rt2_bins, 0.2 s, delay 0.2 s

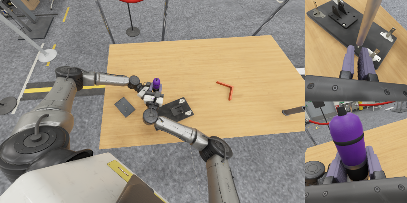R 450 170 1029, 92 39 0, 39 -92 0, 36. L 440 186 857, 1 -90 -43, -100 -1 -1, 11. Base. Head 34 68. Camera 207 31 1515, 30 20 -93, 56 -83 0

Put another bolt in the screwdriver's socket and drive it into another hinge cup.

0 116 114 127 129 127 144 254 127 131 126 132 129 119 225 128 128 128 128 128
